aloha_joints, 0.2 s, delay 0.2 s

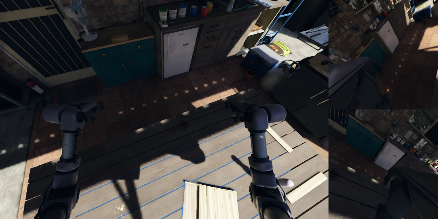R joints 18 28 107 33 -85 0, 546 -387 989, 0 1 -100, 98 17 0, 30, tips 15 16 108, 24 77 110, 5 44 74, -11 40 66, -27 38 60. L joints 18 28 107 32 -85 -1, 546 384 987, 0 0 -100, -98 17 0, 30, tips 16 -16 108, 24 -78 109, 5 -43 74, -11 -40 66, -27 -38 59. Torso joints 578. Base. Head 0 60. Camera 227 -1 1595, 50 0 -87, 0 -100 0
[0.307, 0.488, 1.864, 0.563, -1.489, -0.012, 0.31, 0.016, -0.016, 0.108, 0.024, -0.078, 0.109, 0.005, -0.043, 0.074, -0.011, -0.040, 0.066, -0.027, -0.038, 0.059, 0.306, 0.493, 1.866, 0.569, -1.489, -0.007, 0.31, 0.015, 0.016, 0.108, 0.024, 0.077, 0.110, 0.005, 0.044, 0.074, -0.011, 0.040, 0.066, -0.027, 0.038, 0.060, 0.578, 0.000, 0.000, 0.000, -0.002, 1.048]

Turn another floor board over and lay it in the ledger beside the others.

[0.306, 0.491, 1.865, 0.565, -1.491, -0.011, 0.32, 0.016, -0.016, 0.108, 0.023, -0.078, 0.109, 0.005, -0.043, 0.074, -0.011, -0.040, 0.066, -0.027, -0.038, 0.059, 0.303, 0.492, 1.869, 0.569, -1.490, -0.005, 0.31, 0.015, 0.016, 0.108, 0.023, 0.077, 0.110, 0.005, 0.043, 0.075, -0.012, 0.040, 0.066, -0.027, 0.038, 0.059, 0.578, 0.083, -0.053, 0.043, -0.002, 1.048]
